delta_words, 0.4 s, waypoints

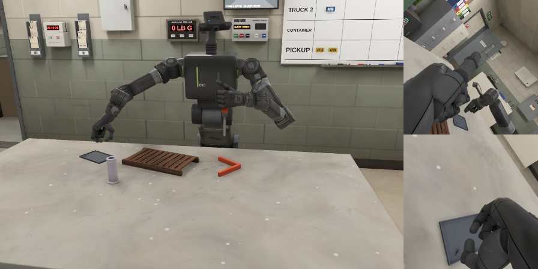R -456 530 1516, 9 99 6, -98 9 -16, 2, tips 18 34 106, 18 60 108, 6 43 74, -10 40 66, -21 39 59. L 45 300 1522, -89 -8 44, 43 11 89, 0, tips 68 -94 80, 22 -38 70, 5 -32 59, -11 -31 59, -28 -41 71. Base. Camera 618, 0 31 95, 100 1 0

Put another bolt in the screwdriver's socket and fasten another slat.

R left 41 down 24 away 7 tipnear 1 cw 15 tipleft 9 open 1t500500500i500500500m500500500r500500500l500500500 L right 33 up 9 near 6 ccw 1t497499500i501498495m500497496r500497496l500500498 B500500500
